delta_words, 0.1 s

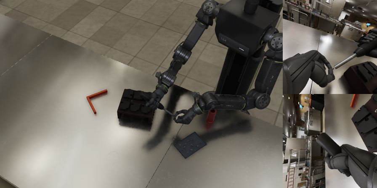R 46 1098 845, -5 -24 -97, -76 64 -12, 0, tips 30 55 85, 17 30 60, 5 28 60, -7 25 56, -18 24 55. L 168 1221 874, -77 53 36, 33 -16 93, 0, tips 15 -34 90, 16 -44 91, 6 -37 57, -8 -35 50, -18 -34 46. Base. Camera 1326, 0 76 65, 100 0 0

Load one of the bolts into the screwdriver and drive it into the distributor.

R up 1 tipaway 0t499506496i501507486m499508487r499512486l499511483 L left 2 up 2 away 1 tipaway 0 open 1t501498499i500502499m500500500r500501500l500500500 B500500500
